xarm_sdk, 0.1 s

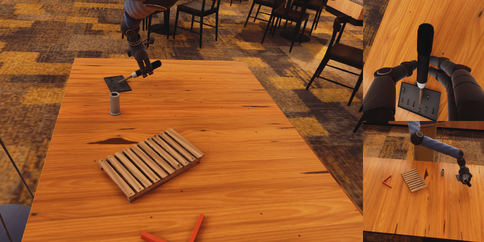R 816 199 74, 37 26 -89, 3 -96 -27, 23, tips 0 -24 176, 15 22 177, -15 21 178. Base. Camera 274 -962 708, 46 67 -58, 86 -50 10
arm.set_servo_cartesian([815.5, 199.3, 74.4, -163.1, -21.7, -4.4])
arm.set_gripper_position(128)
arm.move_thumb(0.0, -24.1, 175.9)
arm.move_index(15.2, 21.5, 177.3)
arm.move_middle(-15.2, 21.0, 177.9)
base.move(0.0, 0.0, 0.0)

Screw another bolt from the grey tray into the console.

arm.set_servo_cartesian([810.2, 199.4, 75.7, -163.1, -21.7, -4.4])
arm.set_gripper_position(45)
arm.move_thumb(0.0, -2.9, 167.4)
arm.move_index(15.2, 5.0, 171.0)
arm.move_middle(-15.2, 3.0, 171.1)
